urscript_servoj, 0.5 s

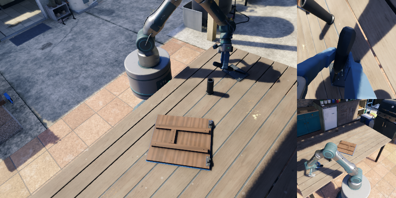R joints -43 35 108 -43 53 29, 488 233 811, 28 -48 -83, -62 57 -54, 29. Torso joints 58. Base. Camera 1053 -800 1770, -57 40 -72, 69 71 -15
servoj([-0.7421, 0.6097, 1.8884, -0.7563, 0.9283, 0.5143])
rq_move(173)
set_torso([0.058])
set_base([0.000, 0.000, 0.0000])

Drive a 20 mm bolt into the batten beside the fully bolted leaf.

servoj([-0.6617, 0.5745, 1.8636, -0.5247, 0.8643, 0.3320])
rq_move(255)
